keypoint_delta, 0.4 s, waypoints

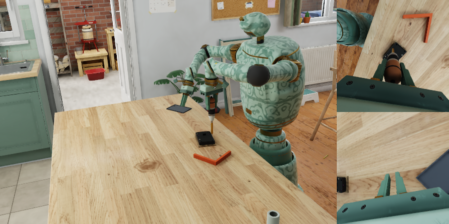R 47 722 1953, -32 88 -34, -30 24 92, 15. L 184 599 1570, -1 100 2, -84 0 -54, 34. Base. Camera 1566, -2 37 93, 100 6 0

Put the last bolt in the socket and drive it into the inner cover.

R456493577532525542552519546 L500507500529501518471501481 B500500500
